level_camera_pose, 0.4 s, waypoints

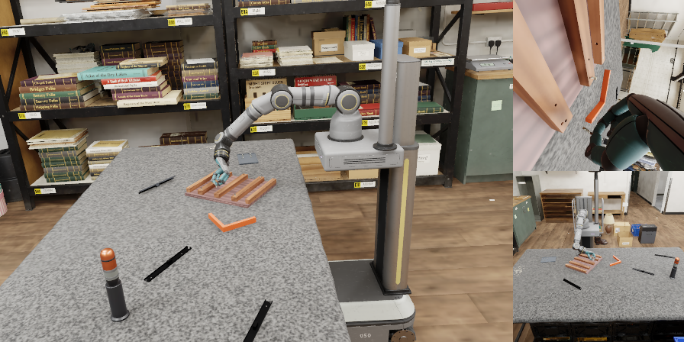R -208 676 1609, -59 64 -49, 64 0 -77, 0, tips 15 34 90, 16 44 92, 5 37 58. Base. Camera 743, -2 36 93, 100 6 0
R448669652441564451564500423000t500500500i500500500m500500500 B500500500

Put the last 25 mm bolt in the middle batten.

R448673652t501502500i501498498
